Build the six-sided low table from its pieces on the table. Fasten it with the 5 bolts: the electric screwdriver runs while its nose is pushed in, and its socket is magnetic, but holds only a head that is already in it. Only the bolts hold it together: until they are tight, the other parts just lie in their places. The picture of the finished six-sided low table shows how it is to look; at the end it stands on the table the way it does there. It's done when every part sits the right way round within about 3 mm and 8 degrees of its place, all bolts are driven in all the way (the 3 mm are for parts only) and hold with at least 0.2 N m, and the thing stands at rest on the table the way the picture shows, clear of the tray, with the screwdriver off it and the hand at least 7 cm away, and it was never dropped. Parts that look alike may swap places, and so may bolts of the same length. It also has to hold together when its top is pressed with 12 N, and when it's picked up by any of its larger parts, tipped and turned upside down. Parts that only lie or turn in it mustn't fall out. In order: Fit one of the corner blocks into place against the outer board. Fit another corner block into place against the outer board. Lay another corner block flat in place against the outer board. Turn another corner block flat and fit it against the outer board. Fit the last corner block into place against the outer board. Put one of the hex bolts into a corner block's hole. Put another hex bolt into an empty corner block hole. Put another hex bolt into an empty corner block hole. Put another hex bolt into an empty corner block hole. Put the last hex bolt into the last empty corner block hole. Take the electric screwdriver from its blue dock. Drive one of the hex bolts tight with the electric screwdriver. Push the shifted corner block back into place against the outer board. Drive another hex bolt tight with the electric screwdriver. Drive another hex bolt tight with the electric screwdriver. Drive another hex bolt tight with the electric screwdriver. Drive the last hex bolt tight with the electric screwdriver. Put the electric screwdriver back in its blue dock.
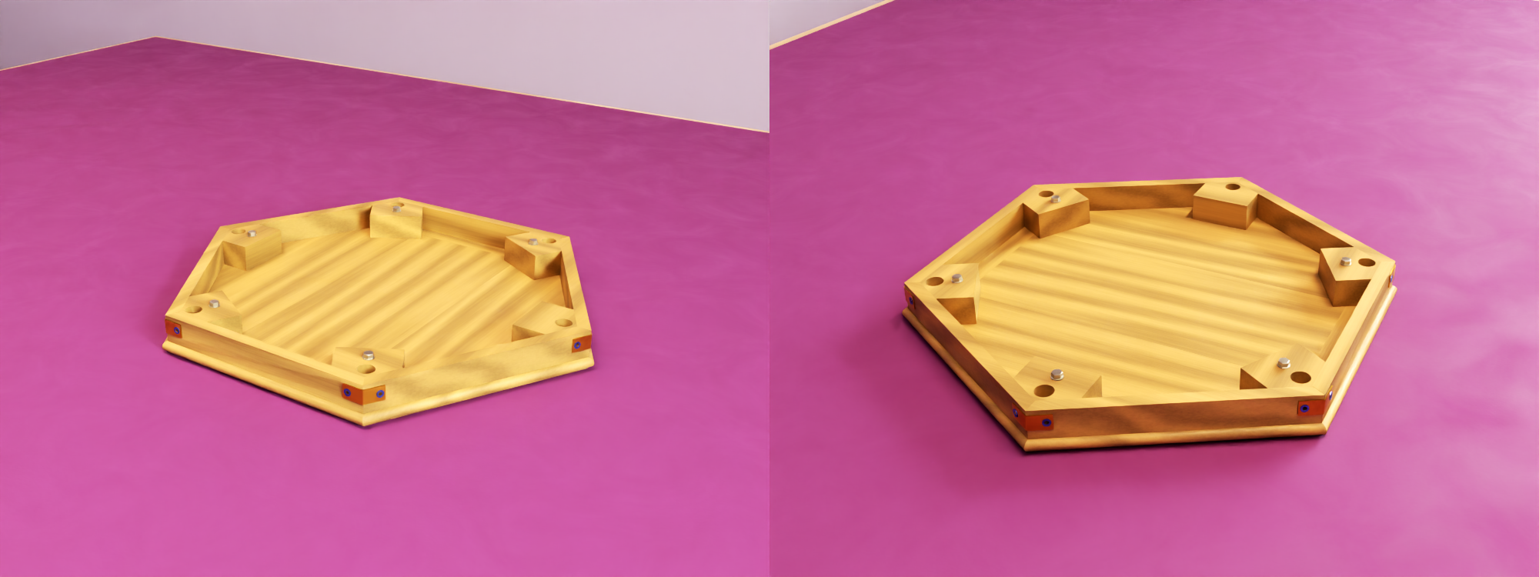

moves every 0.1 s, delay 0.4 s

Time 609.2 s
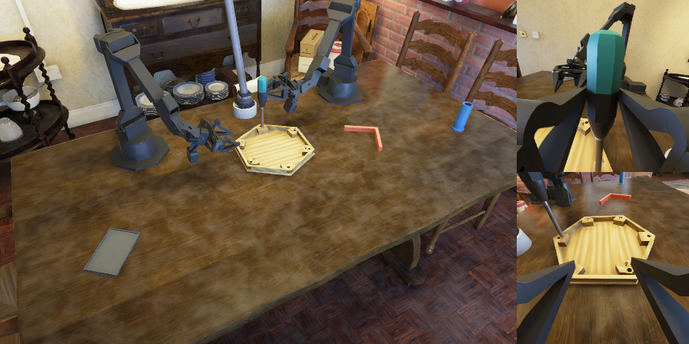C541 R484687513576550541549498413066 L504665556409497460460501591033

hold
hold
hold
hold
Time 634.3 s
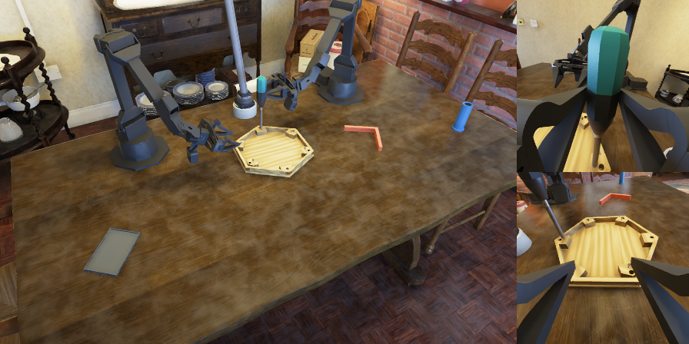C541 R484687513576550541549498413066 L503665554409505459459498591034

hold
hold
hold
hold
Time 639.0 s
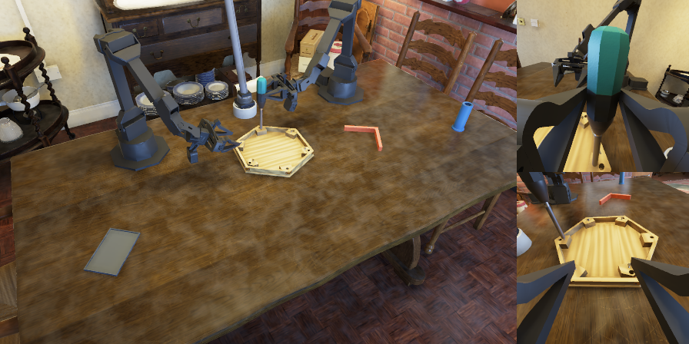C541 R484687513576550541549498413066 L503666554409505459459498591034

hold
L501511500
L501511500
hold
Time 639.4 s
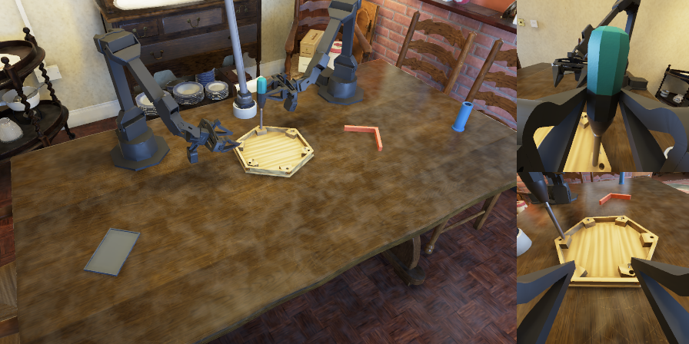C541 R484687513576550541549498413066 L503666554409505459459499591034

hold
hold
L500512499
hold
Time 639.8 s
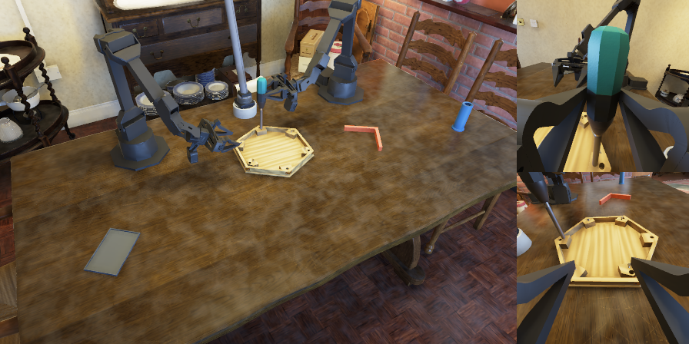C541 R484687513576550541549498413066 L503666554409505459459499591034

hold
L500511500
hold
L501511500
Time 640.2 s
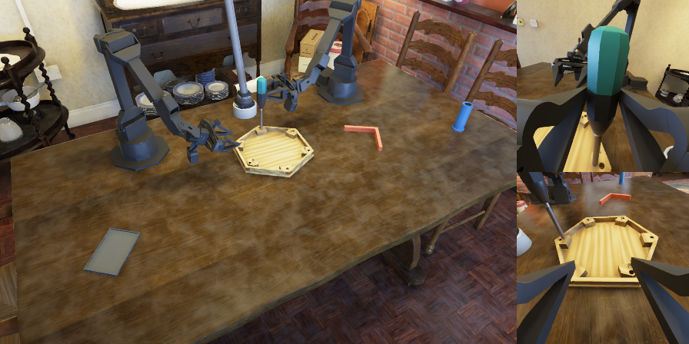C541 R484687513576550541549498413066 L503666554409505459459499591034

hold
hold
hold
L501511501
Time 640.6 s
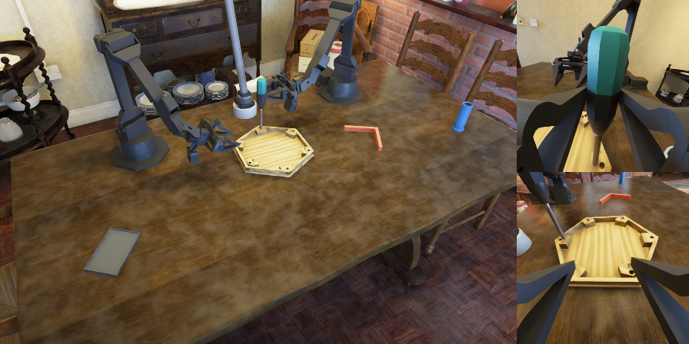C541 R484687513576550541549498413066 L503666554409505459459498591034

L501512501
hold
hold
hold
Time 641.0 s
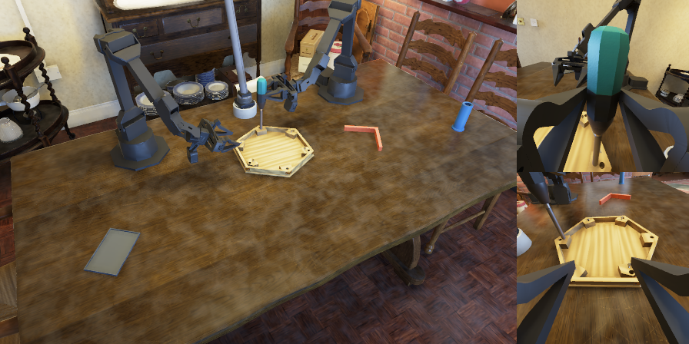C541 R484687513576550541549498413066 L503666554409505459459498591034

hold
hold
hold
hold
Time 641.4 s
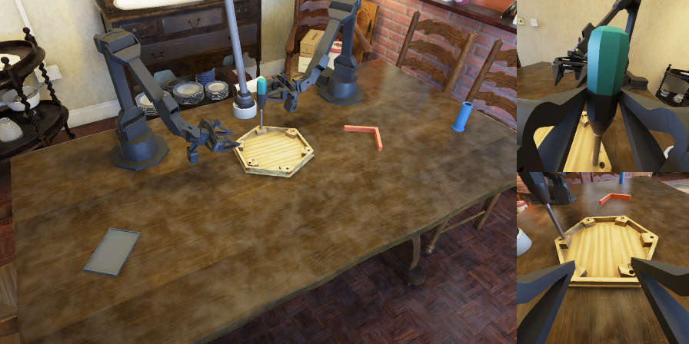C541 R484687513576550541549498413066 L503666554409505459459498591034

hold
hold
hold
hold
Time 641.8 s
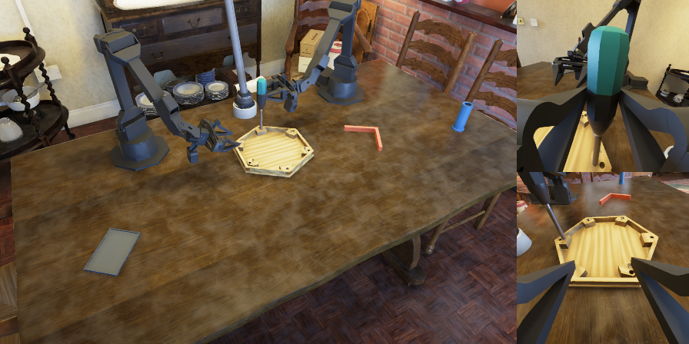C541 R484687513576550541549498413066 L503666554409505459459498591034

hold
hold
hold
hold
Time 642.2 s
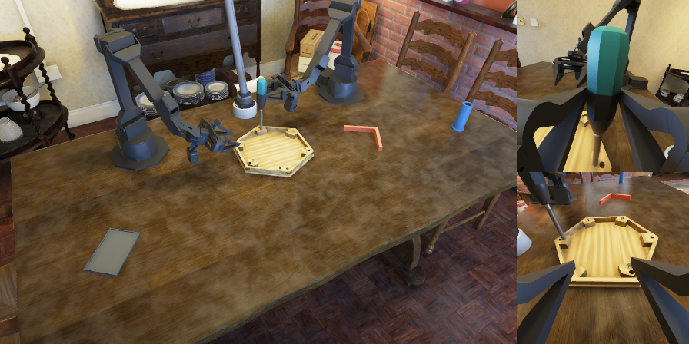C541 R484687513576550541549498413066 L503667554409506459459498591034

hold
hold
hold
hold
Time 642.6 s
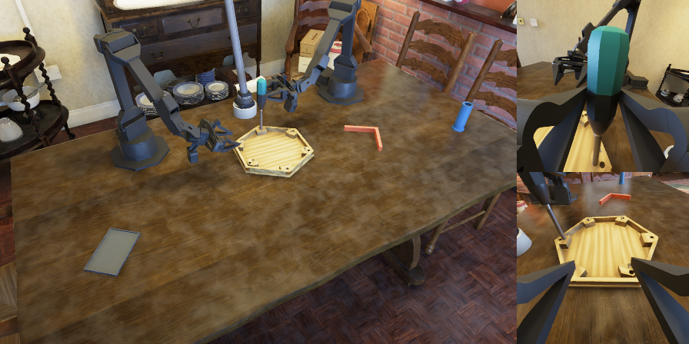C541 R484687513576550541549498413066 L503667554409506459459498591034

hold
hold
hold
hold
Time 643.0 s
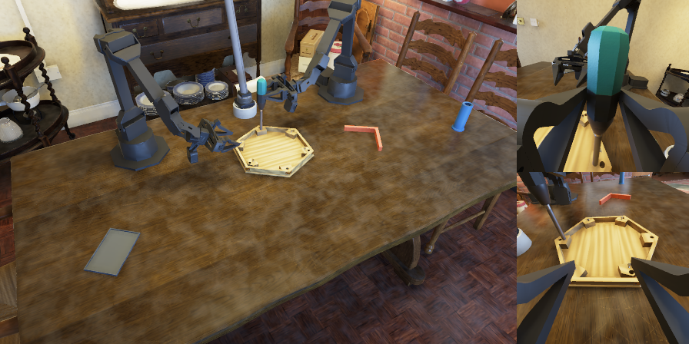C541 R484687513576550541549498413066 L503667554409506459459498591034

hold
hold
hold
hold
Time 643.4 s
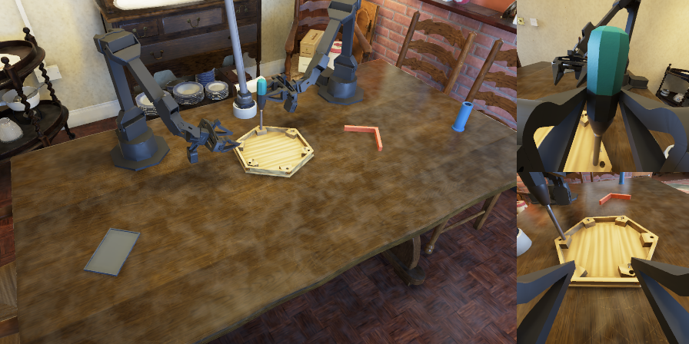C541 R484687513576550541549498413066 L503667554409506459459499591034

hold
hold
hold
hold
hold
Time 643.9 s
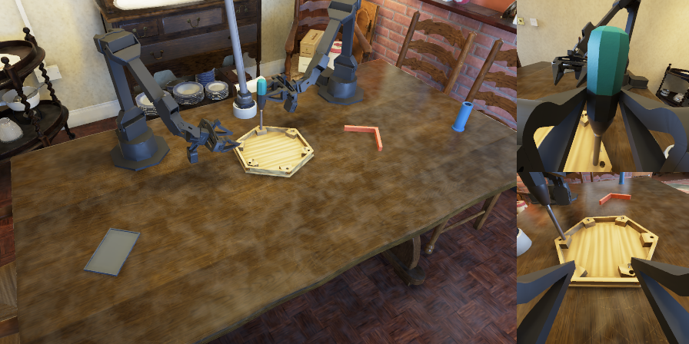C541 R484687513576550541549498413066 L503667554409506459459499591034

hold
hold
hold
hold
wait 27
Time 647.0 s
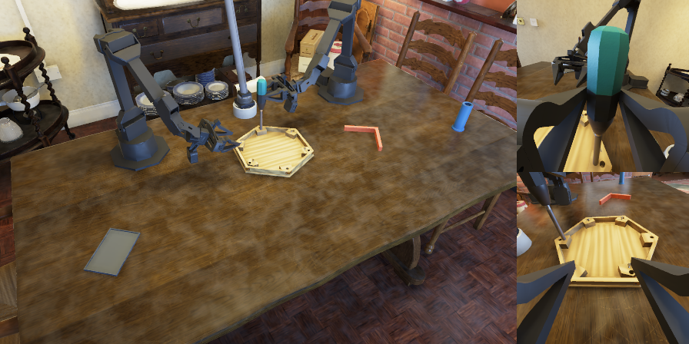C541 R484687513576550541549498413066 L503667554409506459459499591034

hold
hold
hold
hold
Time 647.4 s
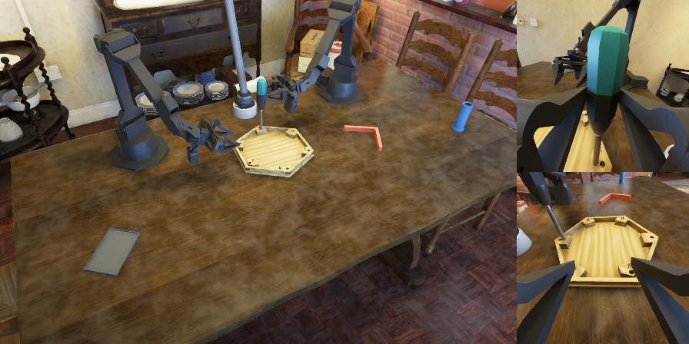C541 R484687513576550541549498413066 L503667554409506459459499591034

hold
hold
hold
hold
hold
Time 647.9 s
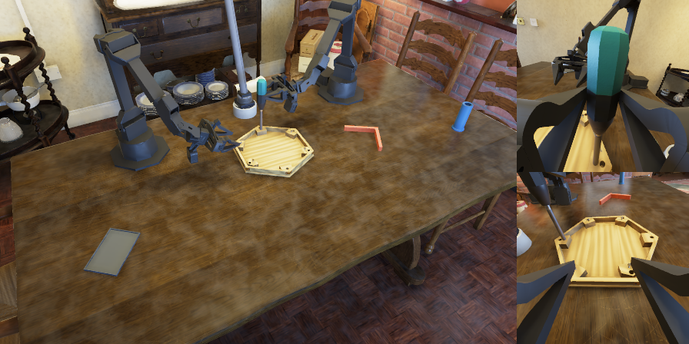C541 R484687513576550541549498413066 L503667554409506459459499591034

hold
L501507500502500499500
L499497496502500502500
L498489490504501506500
L501487484508501508500
L505489480512501509500
L508491479514501510500
L509492478515502510500
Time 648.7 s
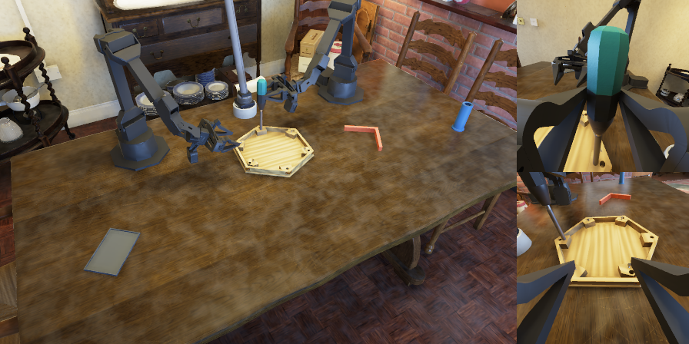C541 R484687513576550541549498413066 L503667553409505459458497591034

L510493477516501511500
L510494477516501511500
L510495477516501511500
L509493479515501510500
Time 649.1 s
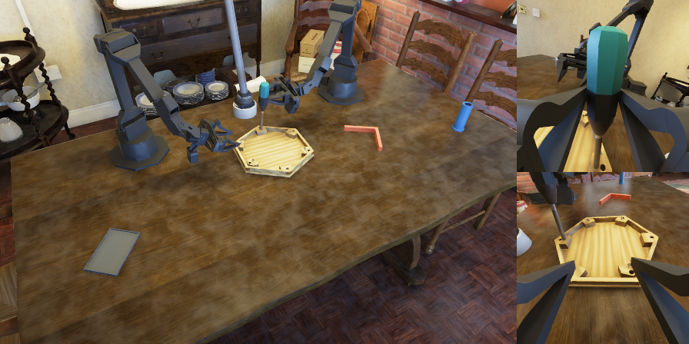C541 R484687513576550541549498413066 L505667547408505460460482590034

L507482484509500509500
L505470490
L502466495
L501465497496500504500
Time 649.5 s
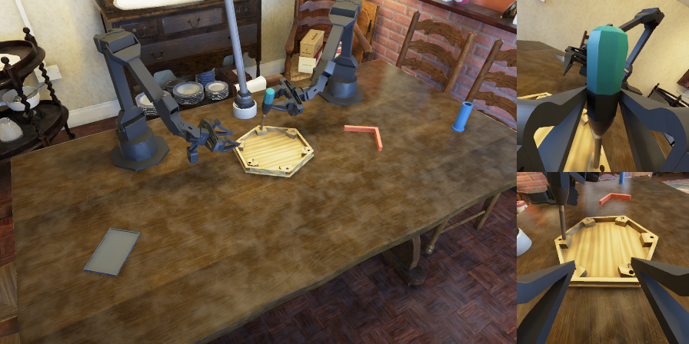C541 R484687513576550541549498413066 L509669541408505462463461584034

hold
hold
hold
hold
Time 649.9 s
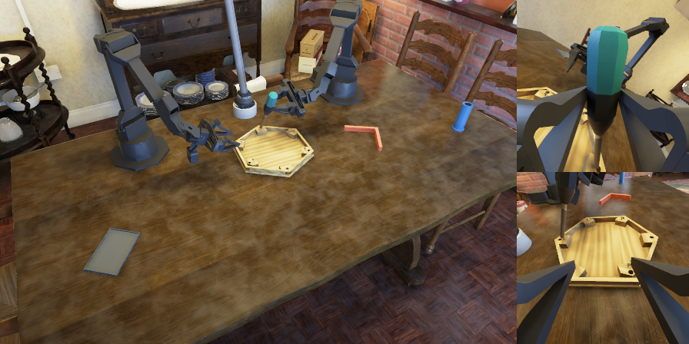C541 R484687513576550541549498413066 L510669539408506462463455581034

hold
hold
hold
hold
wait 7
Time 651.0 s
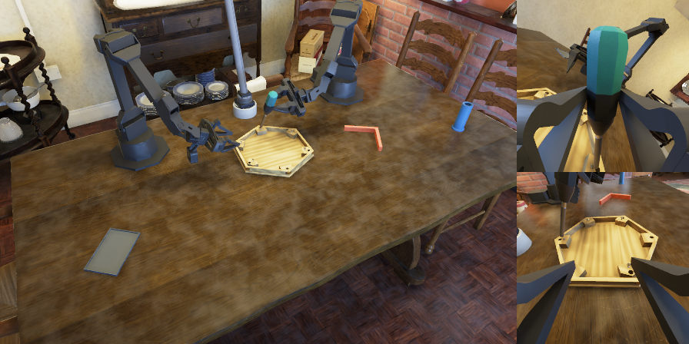C541 R484687513576550541549498413066 L510668539408506462464455582034

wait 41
L501470499
hold
hold
hold
hold
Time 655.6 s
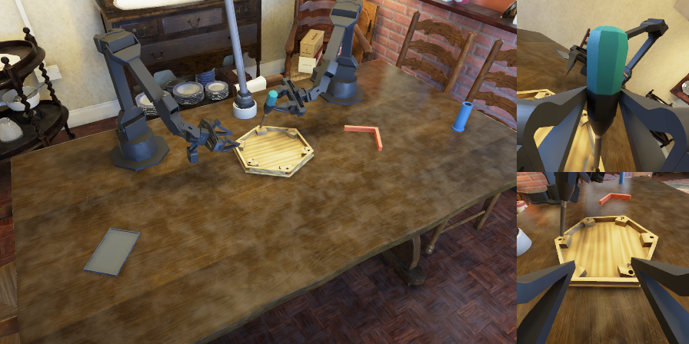C541 R484687513576550541549498413066 L510667539408506462464455582033

hold
hold
hold
hold
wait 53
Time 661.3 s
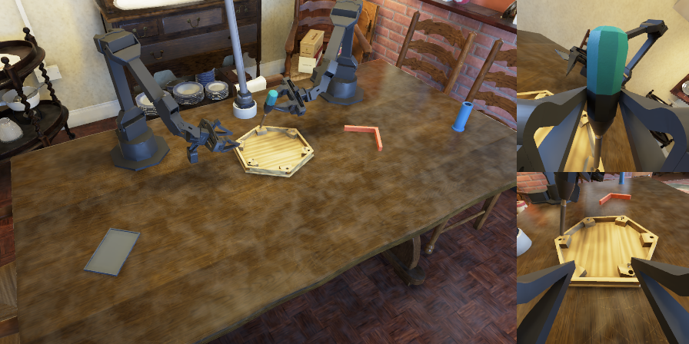C541 R484688513576550541549498413066 L510667539408505462464456582033

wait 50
L501473500
R505493502500497500500 L500465501
R509491506500493502500 L502456499494499504500
R514488511499488506500 L511449491492496504500
R516488514497484510500 L523445481490492504500
R515494514495482516500 L539448468489487504500
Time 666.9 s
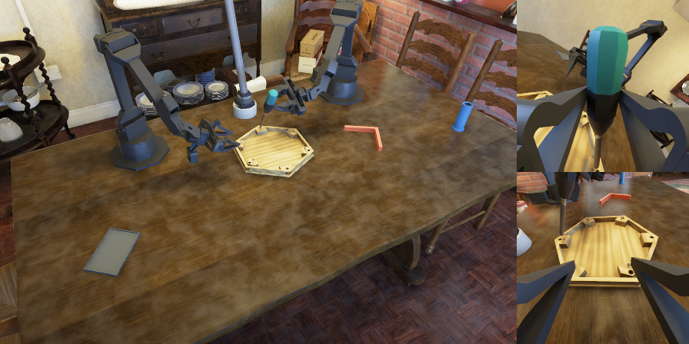C541 R484688513576550542549498413066 L510666539408505462464455582033

R514502512492481521500 L551452460490484504500
R512510505488484525500 L559454457490483504500
R512515498484487527500 L563455459490482503500
R515516489480491527500 L566456461490482503500
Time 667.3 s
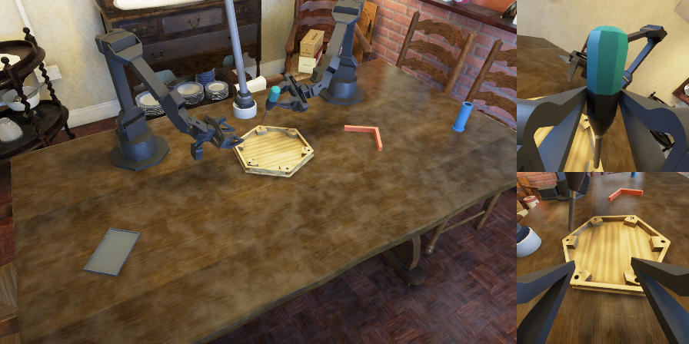C541 R487686516564558551560504420066 L514661535410505457459458581033

R518515481476495525490 L568457463490482502500
R522515474473500521500 L570457466490482502500
R525515470471503517486 L572456468489482502500
R527514470472505512500 L573456472489482501500
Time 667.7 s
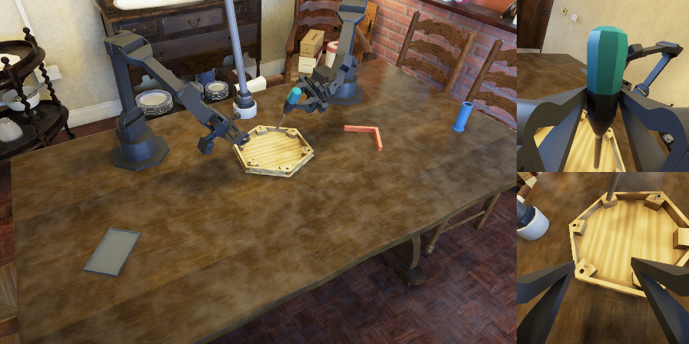C541 R490690517536579549568514428066 L532658522419503442445460574033

R527513473476505507500 L574456476489482501500
R521513480482503504500 L574455481490483500500
R514512488 L574454485490483500500
R508508494494500500500 L567455489490484500500
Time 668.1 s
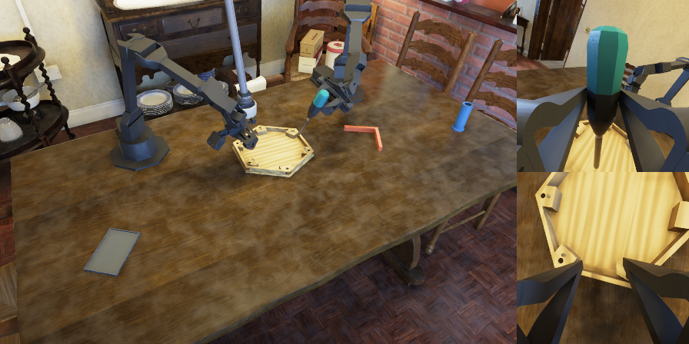C541 R495696509516596524563509423047 L552655512431502428433463564033

L557457492490486500500
L543460495490489500500
L532462497491492500500
L520463499
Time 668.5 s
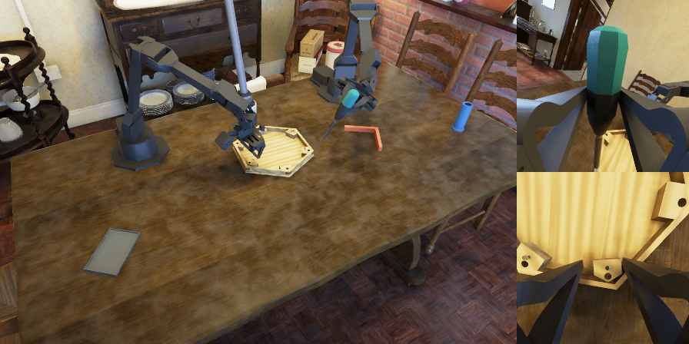C541 R499702504511599509561500421047 L576651505446500416421465551033

hold
hold
hold
hold
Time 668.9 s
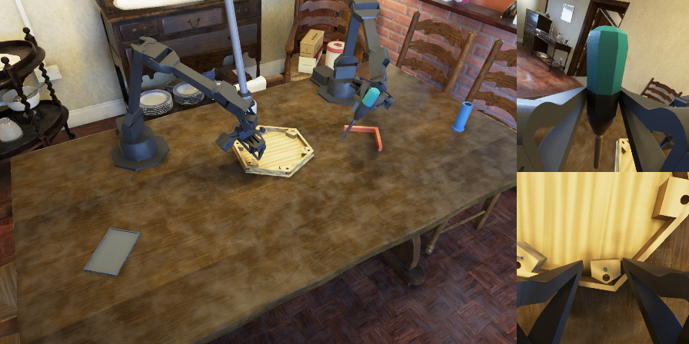C541 R499702504511599508561500421047 L585650503452499412418466545033

hold
hold
hold
hold
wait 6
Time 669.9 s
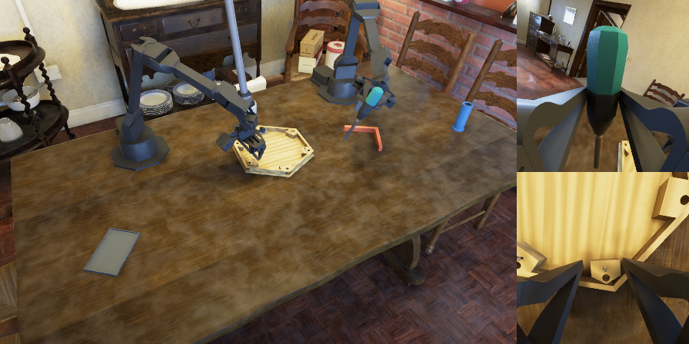C541 R499702504511599508561500421047 L586649503453499412417466545033

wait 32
R504501500 L501470504
R503506500
R503511501500500499500
R502513501501500499500
R502512501
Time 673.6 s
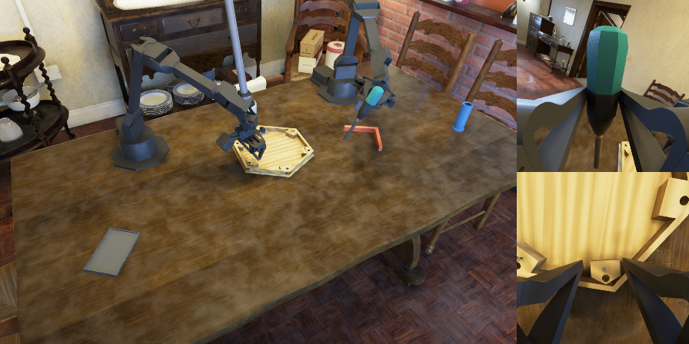C541 R499702504511599508561500421047 L586649503453498412417467545033

R501511501
R501508500
hold
hold
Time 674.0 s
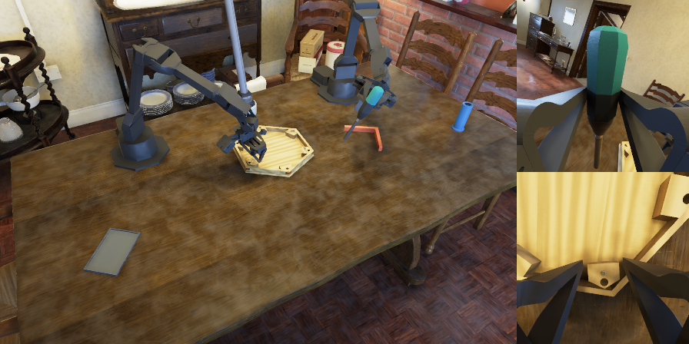C541 R500706504512599508561499421047 L586648503453498412417467545033

hold
R500499500500500499485
hold
hold
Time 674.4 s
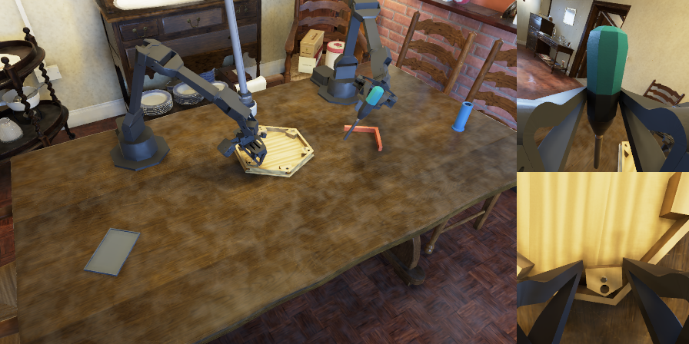C541 R500708504512599509561500421047 L586648503453498412417467545033

hold
hold
hold
R501498500500500499490
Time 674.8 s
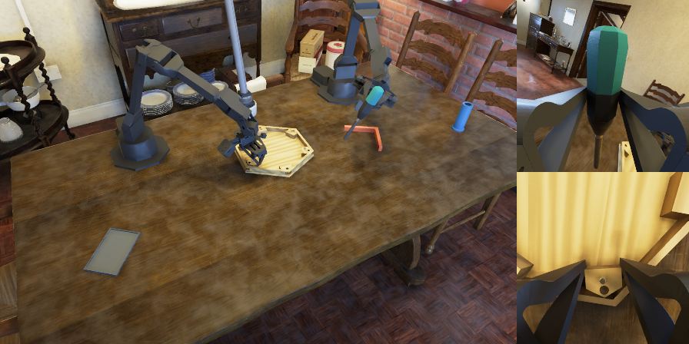C541 R500708504512599509561500421040 L586648503453498412417467545033

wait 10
R501496500
R504487499499500497500
R506479499499500496500
R506476499
R507473499
R508472499
R509473498498500494500
hold
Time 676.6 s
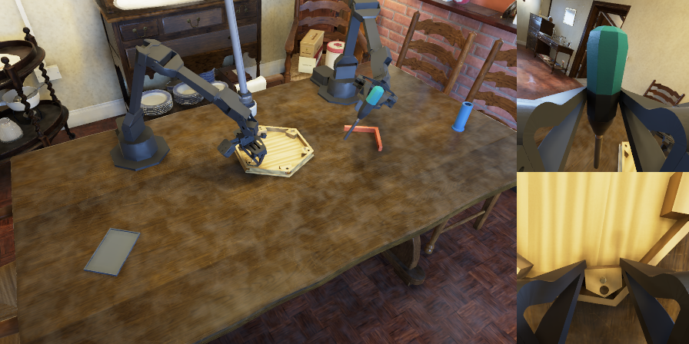C541 R500708504511599509561500421040 L586648503453498412417467545033

hold
R508478499
hold
hold
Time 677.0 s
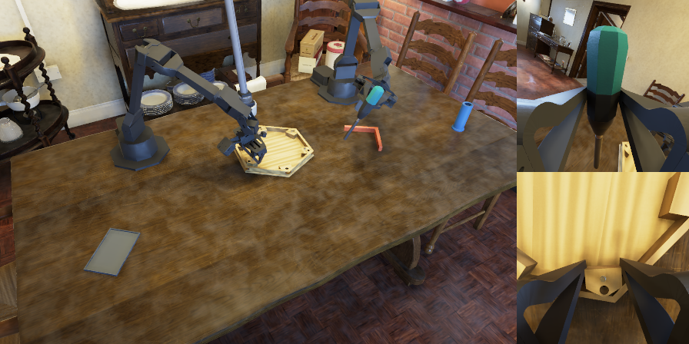C541 R500707504511599509561500421040 L586648503453498412417467545033

hold
hold
hold
hold
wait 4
